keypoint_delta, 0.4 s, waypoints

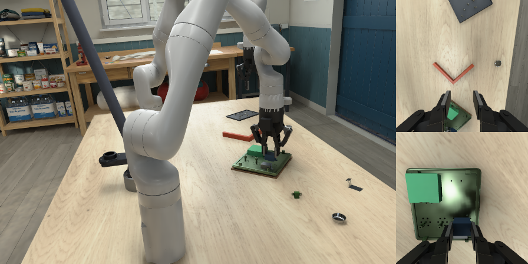R 208 434 975, 0 100 0, 85 0 -52, 31. L 204 284 1294, 0 100 0, 99 0 16, 41. Camera 1265, -2 34 94, 100 7 0

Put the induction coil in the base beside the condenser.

R499515500509499494494499503 L500500500
